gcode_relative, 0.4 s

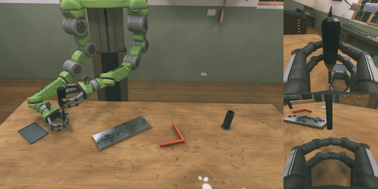R 502 -302 39, 69 68 -26, 70 -72 -1, 0, tips 18 -6 131, 18 6 131, -18 5 130, -18 -5 130. L 534 -267 235, 48 -87 -5, -84 -48 25, 26, tips 18 20 146, 18 -22 146, -18 -22 146, -18 21 145. Base. Camera 1292 -64 717, -81 20 -55, 23 97 1

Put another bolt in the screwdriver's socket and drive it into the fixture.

T1 G91 G1 X1.6 Y1.2 Z7.8
T2 G91 G1 X0.0 Y0.0 Z0.0 A0.0 B0.0 C0.0 S11.8
